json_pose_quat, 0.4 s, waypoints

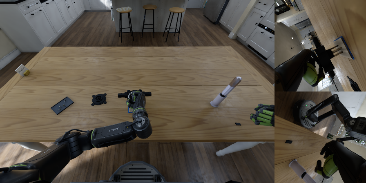R 360 -532 148, 72 44 -54, -65 70 -30, 10, tips 18 29 106, 18 65 108, 6 43 74, -10 41 66, -21 39 59. L 463 38 113, 65 70 -31, -72 69 4, 2, tips 18 -35 106, 18 -60 108, 7 -45 63, -10 -43 56, -22 -42 51. Base. Head 0 50. Camera 98 -3 601, 64 0 -77, 0 -100 0
{"right": {"position": [0.360, -0.532, 0.148], "rotation": [0.477, -0.388, 0.787, 0.044], "gripper": 0.010, "thumb": [0.018, 0.029, 0.106], "index": [0.018, 0.065, 0.108], "middle": [0.006, 0.043, 0.074], "ring": [-0.010, 0.041, 0.066], "little": [-0.021, 0.039, 0.059]}, "left": {"position": [0.463, 0.038, 0.113], "rotation": [0.533, -0.308, 0.749, 0.245], "gripper": 0.002, "thumb": [0.018, -0.035, 0.106], "index": [0.018, -0.060, 0.108], "middle": [0.007, -0.045, 0.063], "ring": [-0.010, -0.043, 0.056], "little": [-0.022, -0.042, 0.051]}, "base": [0.000, 0.000, 0.000], "head": [0.000, 0.871]}

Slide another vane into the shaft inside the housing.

{"right": {"little": [-0.021, 0.040, 0.059]}, "left": {"gripper": 0.004, "thumb": [0.018, -0.034, 0.106], "index": [0.018, -0.061, 0.108], "ring": [-0.011, -0.042, 0.057]}}
